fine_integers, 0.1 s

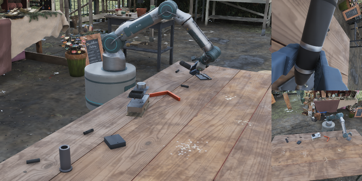R 489 276 69, -63 52 -58, 2 76 65, 30. Base. Camera 1203 -1803 703, -46 82 -34, 87 49 1
48897,27557,6927,2827,-23273,-8694,3030,0,0,0

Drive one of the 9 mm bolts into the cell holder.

48947,27538,7099,2718,-23183,-8601,0,0,3,1
